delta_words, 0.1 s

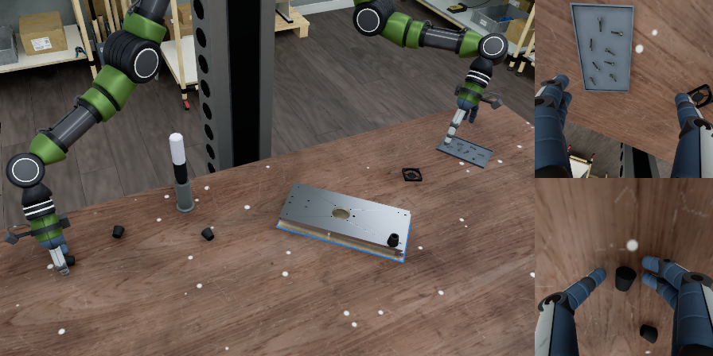R -463 901 684, 0 100 1, -48 -1 88, 44, tips 0 -31 146, 12 30 146, -12 30 146. L 575 829 1124, 1 100 1, -64 1 -77, 126, tips 0 75 145, 12 -74 147, -12 -74 147. Base. Camera 1683, 1 68 73, 100 -2 0

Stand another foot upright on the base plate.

R down 1 tipaway 0 close 1t500500500i500500500m500500500 L right 0 B500500500
